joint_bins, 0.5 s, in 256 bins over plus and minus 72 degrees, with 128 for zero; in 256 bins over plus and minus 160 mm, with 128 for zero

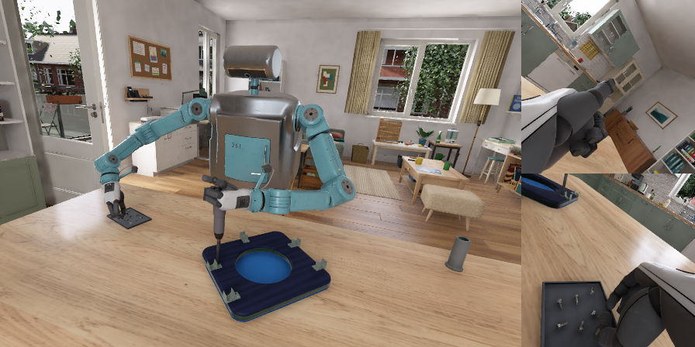R joints 13 66 -21 94 98 -46 -31, 438 -368 17, -11 24 -96, 86 51 3, 0, tips 18 36 106, 18 58 107, 6 44 74. L joints 38 31 -41 97 118 -15 16, 556 25 244, -1 -100 8, -100 1 -5, 0, tips 66 -95 79, 22 -33 68, 5 -29 63. Torso joints 268. Base. Camera 1108 356 497, -91 -27 -30, -31 95 7

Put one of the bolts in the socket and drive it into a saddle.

128 128 128 128 128 128 128 0 128 128 128 128 128 128 128 128 128 128 128 128 128 128 128 128 0 128 128 128 128 128 128 128 128 128 128 128 128 128
